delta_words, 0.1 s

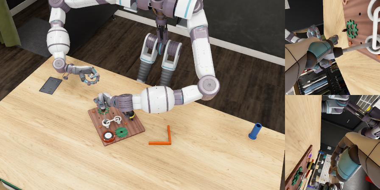R -230 1258 1290, 64 22 -74, 77 -12 63, 0, tips 24 48 133, 28 65 136, 9 54 85. L -231 1250 1083, -90 41 -17, 12 -15 -98, 0, tips 83 -118 98, 31 -41 81, 7 -45 72. Base. Camera 2149, 4 72 69, 100 -5 0

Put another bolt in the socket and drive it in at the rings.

R down 1 tipaway 0t500502499i500498499m500500500 L left 2 down 2 away 6 tipnear 3 tipright 1t501500500i500497497m501496497 B500500500
